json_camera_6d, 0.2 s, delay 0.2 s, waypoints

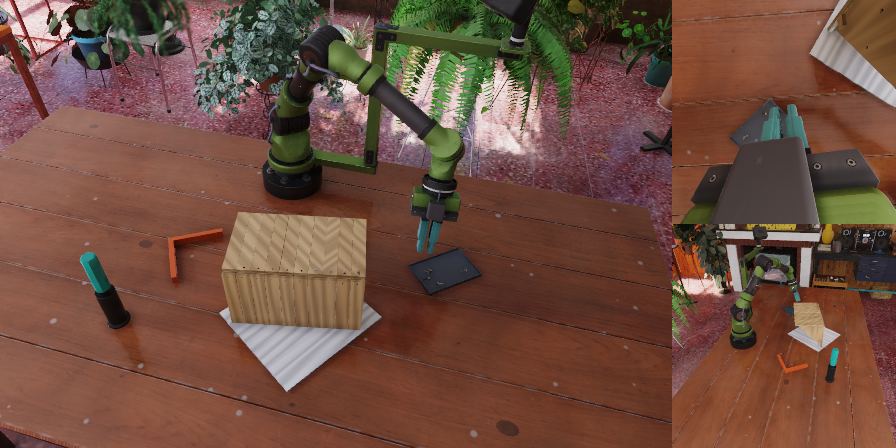R 191 46 1031, -12 90 41, -99 -15 5, 11. Camera 887, 2 -72 -70
{"arm": {"position": [0.191, 0.046, 1.031], "rotation": [-0.109, 0.402, -0.909, -0.987, -0.153, 0.051], "gripper": 0.011}}

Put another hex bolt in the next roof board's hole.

{"arm": {"position": [0.240, 0.062, 1.074], "rotation": [-0.659, 0.388, -0.645, -0.750, -0.412, 0.518], "gripper": 0.011}}
